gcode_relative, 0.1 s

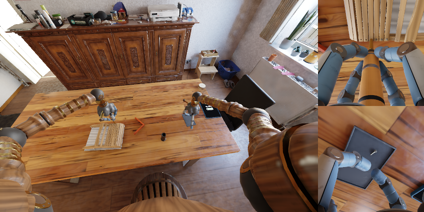R 680 -409 34, 0 0 -100, -20 -98 0, 8, tips 0 -14 163, 146 0 157, 0 14 163, -144 0 160. L 673 317 177, 1 0 -100, -63 77 0, 24, tips 0 23 177, 22 1 177, 0 -21 178, -22 1 177. Base. Camera 109 -13 992, 61 -9 -79, -14 -99 0

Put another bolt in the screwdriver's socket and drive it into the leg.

T1 G91 G1 X0.0 Y-0.3 Z-0.1 A0.0 B0.0 C0.0 S8.6
T2 G91 G1 X0.0 Y0.0 Z0.0 A0.0 B0.0 C0.0 S9.4
